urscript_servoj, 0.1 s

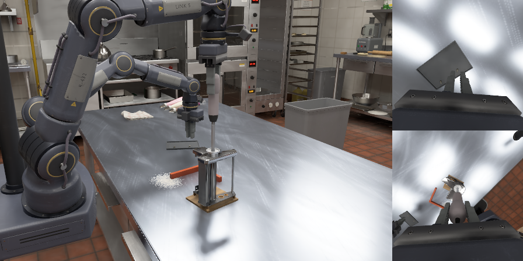R joints -19 22 -12 64 -15 96 53, 492 -232 359, 0 0 -100, -72 -69 0, 35. L joints 1 63 -8 45 -14 71 29, 657 265 57, 0 0 -100, 49 -87 0, 12. Torso joints 449. Base. Camera 34 -1049 529, 42 86 -30, 90 -45 0
servoj([-0.3355, 0.3905, -0.2073, 1.1205, -0.2679, 1.6784, 0.9224]) # right
rq_move(174) # right
servoj([0.0216, 1.0951, -0.1425, 0.7873, -0.2377, 1.2414, 0.5009]) # left
rq_move(227) # left
set_torso([0.449])
set_base([0.000, 0.000, 0.0000])

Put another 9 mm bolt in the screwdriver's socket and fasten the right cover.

servoj([-0.3330, 0.3911, -0.2077, 1.1297, -0.2659, 1.6686, 0.9224]) # right
rq_move(197) # right
servoj([0.0393, 1.1360, -0.1416, 0.7975, -0.2402, 1.1870, 0.4890]) # left
set_base([0.000, 0.000, -0.0001])
